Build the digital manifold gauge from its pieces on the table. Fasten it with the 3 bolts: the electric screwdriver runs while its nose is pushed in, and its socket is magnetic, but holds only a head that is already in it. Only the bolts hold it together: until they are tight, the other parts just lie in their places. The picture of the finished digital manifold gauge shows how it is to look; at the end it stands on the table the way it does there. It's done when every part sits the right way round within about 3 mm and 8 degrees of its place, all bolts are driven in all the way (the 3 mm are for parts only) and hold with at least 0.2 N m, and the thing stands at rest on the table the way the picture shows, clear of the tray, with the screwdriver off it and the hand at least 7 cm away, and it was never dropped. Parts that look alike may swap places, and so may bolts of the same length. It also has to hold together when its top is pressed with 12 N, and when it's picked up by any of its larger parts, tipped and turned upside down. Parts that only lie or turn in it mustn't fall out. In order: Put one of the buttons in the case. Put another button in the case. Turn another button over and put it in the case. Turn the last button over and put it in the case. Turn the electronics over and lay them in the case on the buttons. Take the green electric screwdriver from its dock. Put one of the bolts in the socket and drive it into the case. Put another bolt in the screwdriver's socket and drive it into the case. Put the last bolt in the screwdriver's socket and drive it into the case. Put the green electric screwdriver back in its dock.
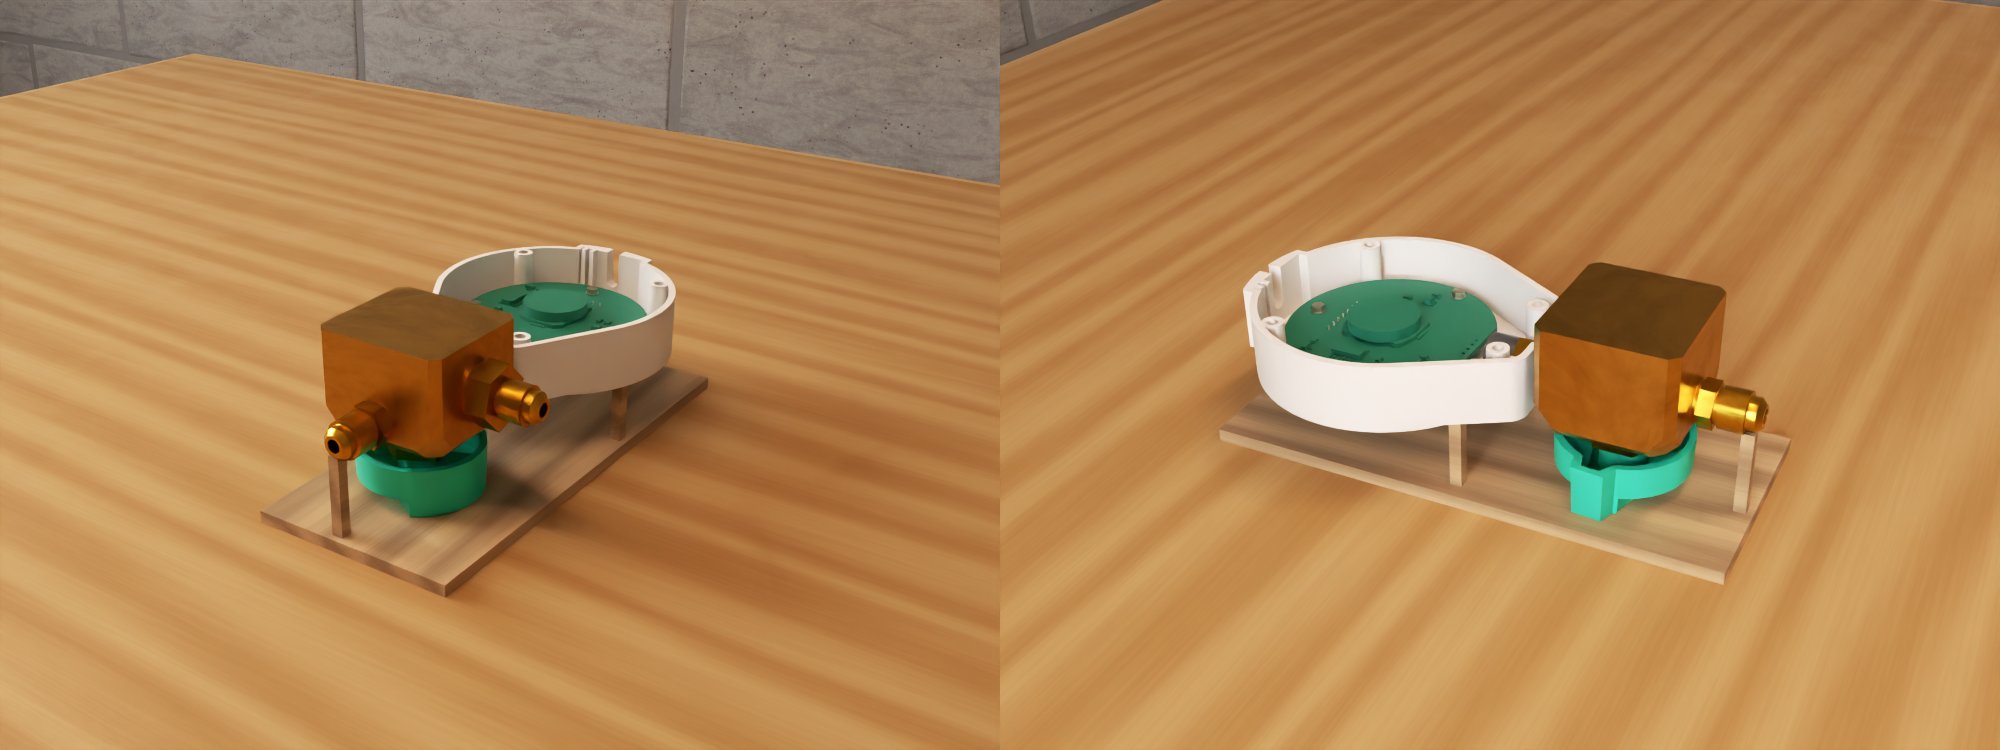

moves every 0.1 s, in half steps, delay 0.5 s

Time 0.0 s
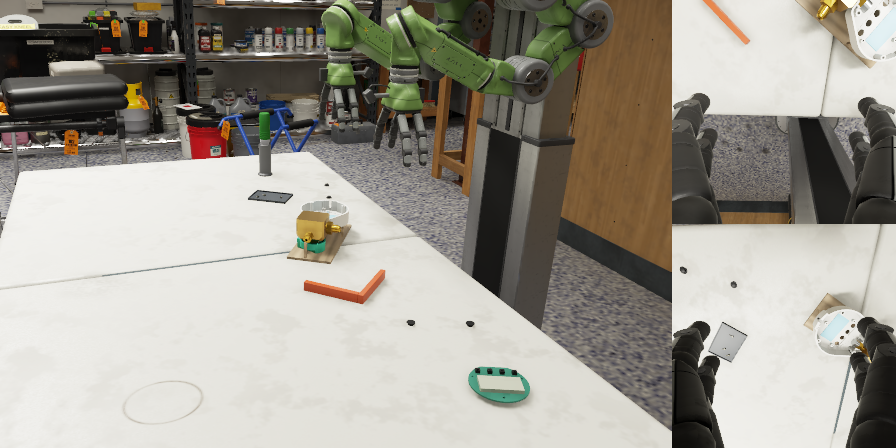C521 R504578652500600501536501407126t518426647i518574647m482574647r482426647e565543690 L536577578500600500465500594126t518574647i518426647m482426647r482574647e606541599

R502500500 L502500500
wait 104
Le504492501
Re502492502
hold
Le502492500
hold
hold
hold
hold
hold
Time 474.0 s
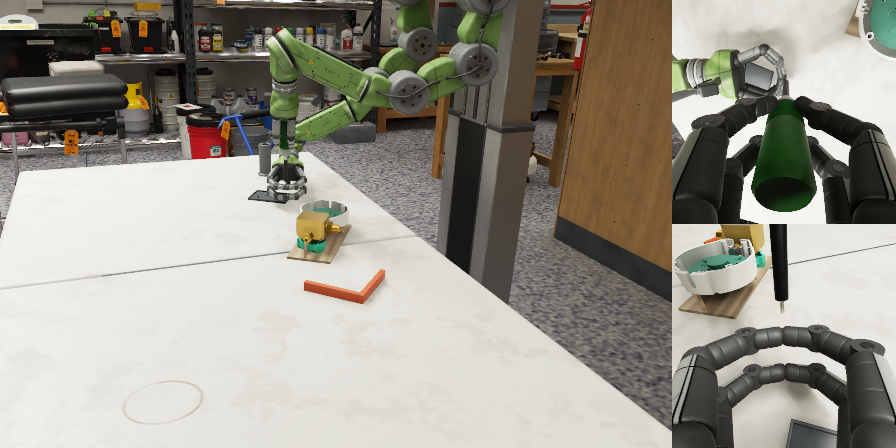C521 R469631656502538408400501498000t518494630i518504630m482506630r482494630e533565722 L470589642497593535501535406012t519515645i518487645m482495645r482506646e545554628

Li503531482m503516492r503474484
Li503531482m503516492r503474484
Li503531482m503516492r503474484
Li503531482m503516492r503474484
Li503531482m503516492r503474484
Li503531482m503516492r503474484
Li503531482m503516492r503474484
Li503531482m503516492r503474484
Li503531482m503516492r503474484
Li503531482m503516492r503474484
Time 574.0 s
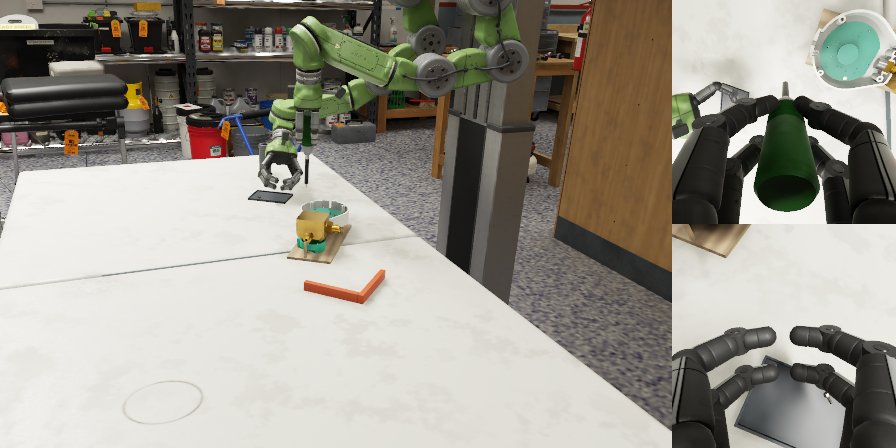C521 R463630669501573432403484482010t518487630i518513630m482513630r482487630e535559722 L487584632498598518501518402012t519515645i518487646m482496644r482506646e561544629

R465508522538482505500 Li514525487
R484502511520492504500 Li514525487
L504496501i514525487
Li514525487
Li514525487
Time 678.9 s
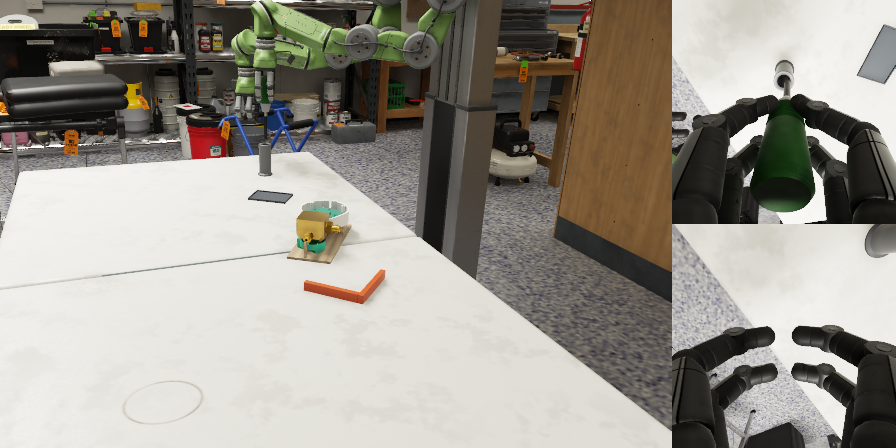C521 R429606778501600501483501401012t518486631i518514631m482514631r482486631e505550791 L448579738498600502500502400009t521512644i518488646m482497644r482507646e523534719

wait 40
L504500501
L503510505
L502524509
L503532507
L504536503
L504538501
L504538499
L504536499i500526487
L502536498
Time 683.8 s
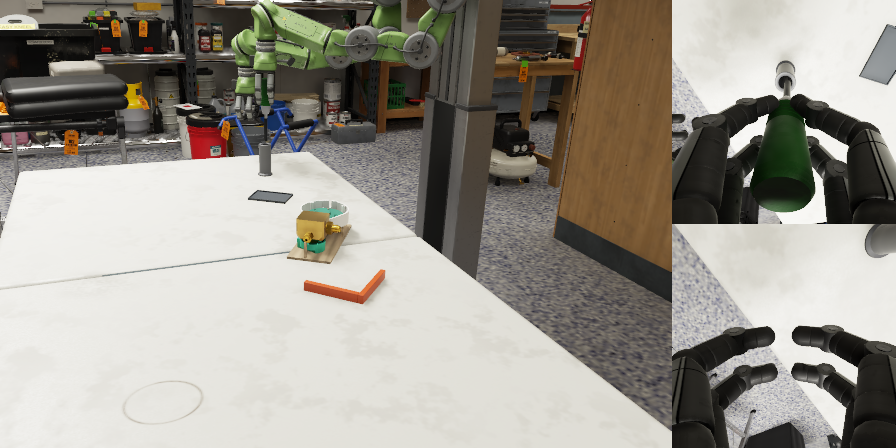C521 R429606779501600501483501401012t518486631i518514631m482514631r482486631e505550791 L448582739498600502500502400009t521512644i518488646m482497644r482507646e523535719

L502534500
L502534498
L502534498
L502534498
L502532500
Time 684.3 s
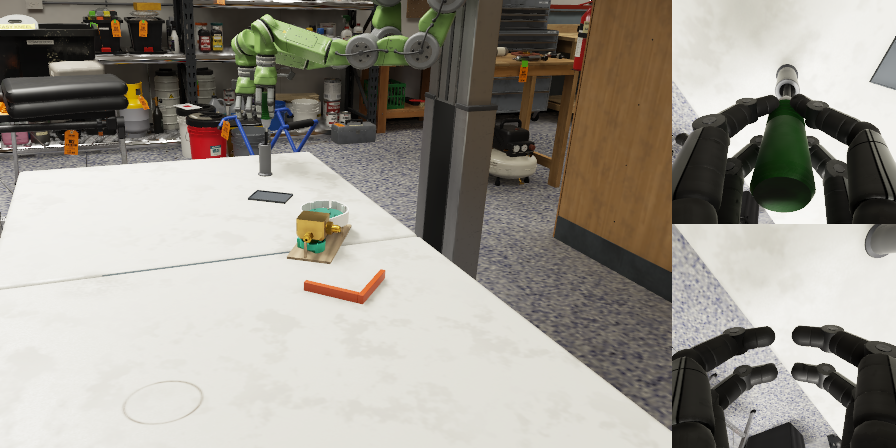C521 R429606779501600501483501401012t518486631i518514631m482514631r482486631e505550791 L448593739498600502500502400009t521512644i518488646m482497644r482507646e524540719

L502530498
L504516499
hold
L506504501
hold
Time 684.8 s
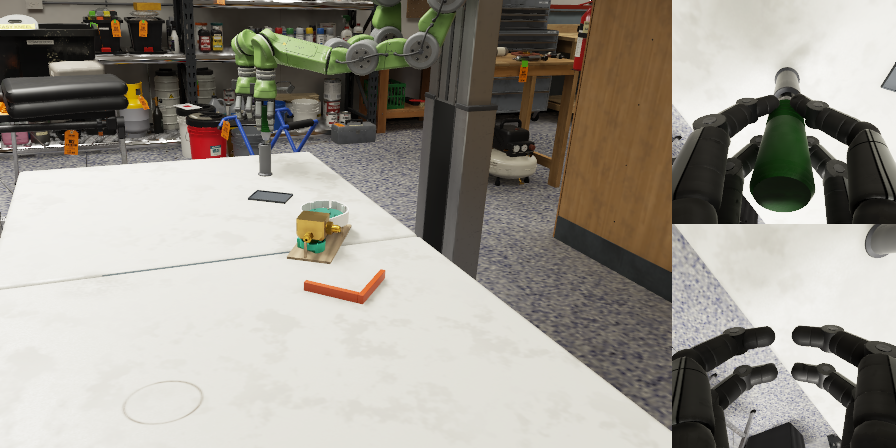C521 R429606779501600501483501401012t518486631i518514631m482514631r482486631e505550791 L448603739498600502500502400009t521512644i518488646m482497644r482507646e524545719

L506502501t499487494i500524488m500519489r500476487
Lt499494497i500511495m500509495r500489495
Lt500501500i500500501m500500501r500500501
Li500499500m500499500r500501500
Lt499501500i500499500m500498500r500501500
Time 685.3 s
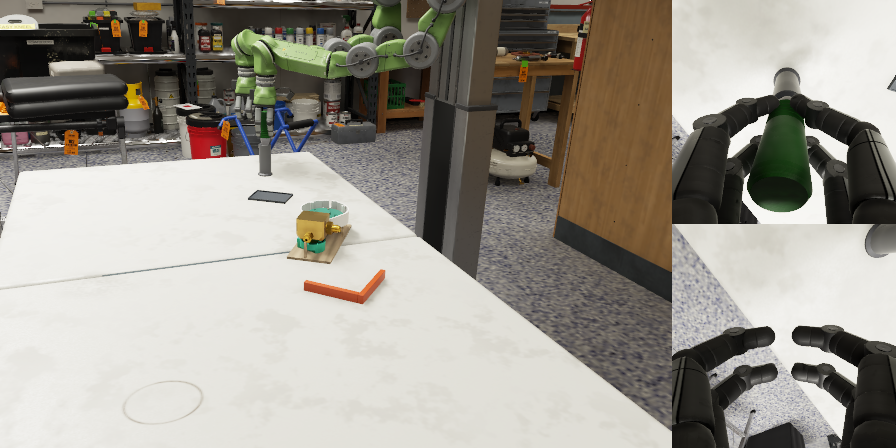C521 R429606778501600501483501401012t518486631i518514631m482514631r482486631e505550791 L447607739497600502500502400009t521512644i518488646m482497644r482507646e524546719

Lt499502500i500498499m500497500r500502499
Lt499503500i500497499m500495500r500504500
Lt498511500i500489499m500481501r500518500
Lt498514501i500490501m500477502r500522501
L507500497t498514501m500484502r500522500
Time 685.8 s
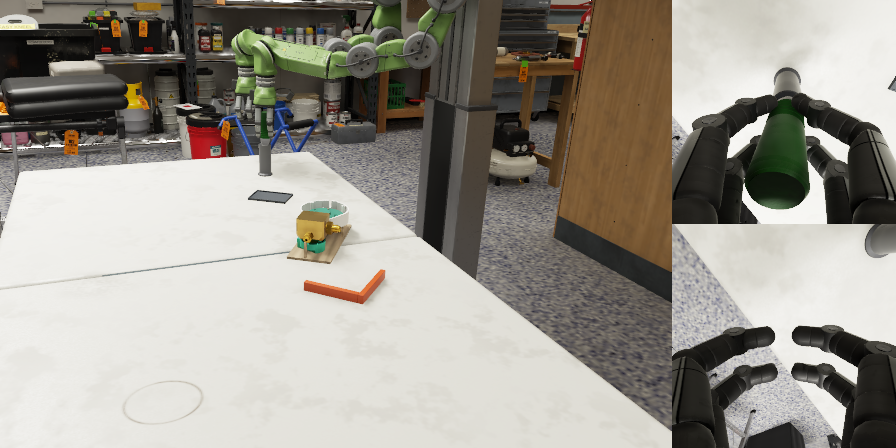C521 R429606779501600501483501401012t518486631i518514631m482514631r482486631e505550791 L447607739497600502500502400012t521514644i518486647m482496644r482508647e524546719

Lt499506501i500496501
Lt499506501i500493500m500493501r500506500
Lt500509501i500488500m500489501r500507501
Lt500507500i500489500m500489500
Lt500503500
